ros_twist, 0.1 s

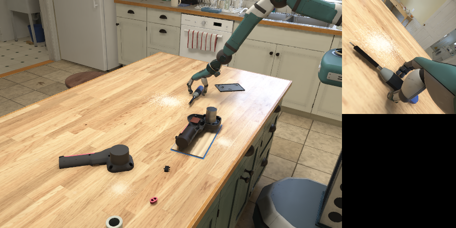R 687 122 20, 0 -1 -100, 98 18 0, 53, tips 15 14 124, 23 82 125, 6 82 125. Base. Camera 85 1429 653, 44 -76 -47, -85 -52 4

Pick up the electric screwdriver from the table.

twist: {linear: {x: 0.000, y: 0.000, z: 0.000}, angular: {x: 0.00, y: 0.00, z: 0.00}}
gripper: {position: 0.057}
thumb: {thumb_x: 0.003, thumb_y: 0.047, thumb_z: 0.001}
index: {index_x: 0.000, index_y: -0.029, index_z: 0.000}
middle: {middle_x: 0.000, middle_y: -0.027, middle_z: 0.000}
cmd_vel: {linear: {x: 0.000, y: 0.000}, angular: {z: 0.00}}
